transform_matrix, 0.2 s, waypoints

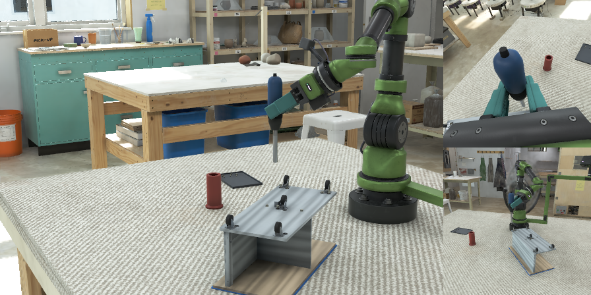R 327 3 299, 50 -67 -55, -81 -58 -3, 32. Camera 1086 1149 540, -46 -85 -23, -88 48 -2
matrix: 0.299 -0.814 0.498 0.327 -0.461 -0.580 -0.672 0.003 0.836 -0.029 -0.549 0.299; gripper: 0.032

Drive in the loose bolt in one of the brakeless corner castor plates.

matrix: 0.342 -0.760 0.552 0.323 -0.413 -0.649 -0.639 0.020 0.844 -0.009 -0.536 0.284; gripper: 0.000
